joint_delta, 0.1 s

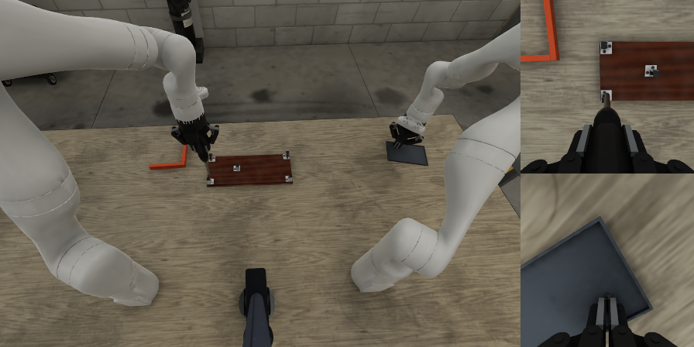R joints -37 51 -16 86 17 46 151, 535 -583 28, 0 0 -100, 69 72 0, 2. L joints 27 17 -1 106 1 54 -28, 415 149 208, 5 -1 -100, -1 -100 1, 28. Camera -90 -4 813, 55 -3 -84, -5 -100 0

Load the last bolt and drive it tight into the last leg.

R499489497500497510500498 L492494480489476495547472
